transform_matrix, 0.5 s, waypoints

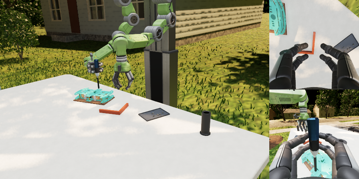R 465 -58 194, 35 94 0, 94 -35 -1, 21, tips 19 -19 145, 18 18 144, -18 19 144, -18 -18 144. L 492 250 141, 0 0 -100, -50 87 0, 33, tips 18 25 146, 18 -25 147, -18 -25 146, -18 25 147. Base. Camera 1262 1208 550, -63 -70 -33, -73 68 -5
right matrix: 0.006 0.936 0.351 0.465 -0.003 -0.351 0.936 -0.058 1.000 -0.006 0.000 0.194; gripper: 0.021; thumb: 0.019 -0.019 0.145; index: 0.018 0.018 0.144; middle: -0.018 0.019 0.144; ring: -0.018 -0.018 0.144
left matrix: -0.869 -0.495 -0.004 0.492 -0.495 0.869 0.002 0.250 0.003 0.004 -1.000 0.141; gripper: 0.033; thumb: 0.018 0.025 0.146; index: 0.018 -0.025 0.147; middle: -0.018 -0.025 0.146; ring: -0.018 0.025 0.147
base: 0.000 0.000 0.000

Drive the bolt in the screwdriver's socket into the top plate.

right matrix: 0.012 0.937 0.349 0.472 0.007 -0.349 0.937 -0.060 1.000 -0.009 -0.011 0.192; gripper: 0.006; thumb: 0.019 0.005 0.134; index: 0.018 -0.017 0.126; middle: -0.019 -0.017 0.123; ring: -0.018 0.019 0.123
left matrix: -0.869 -0.495 -0.005 0.492 -0.495 0.869 0.002 0.250 0.003 0.004 -1.000 0.141; index: 0.018 -0.024 0.147; middle: -0.018 -0.025 0.147
